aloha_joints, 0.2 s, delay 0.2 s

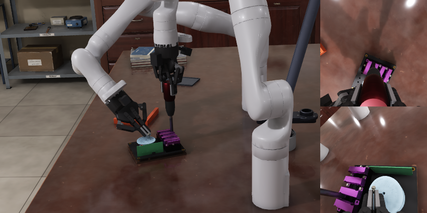R joints 7 69 -35 64 -7 81 90, 431 16 830, -66 34 -66, 72 55 -43, 1. L joints 69 26 27 95 -13 62 -83, 347 -20 964, 0 0 -100, -71 71 0, 37. Camera 175 1571 1524, 12 -92 -36, -99 -10 -7
[1.207, 0.458, 0.469, 1.658, -0.222, 1.079, -1.456, 0.44, 0.130, 1.210, -0.617, 1.112, -0.117, 1.407, 1.562, 0.02]

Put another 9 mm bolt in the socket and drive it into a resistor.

[1.207, 0.449, 0.470, 1.647, -0.217, 1.099, -1.459, 0.00, 0.130, 1.212, -0.615, 1.114, -0.116, 1.403, 1.561, 0.00]
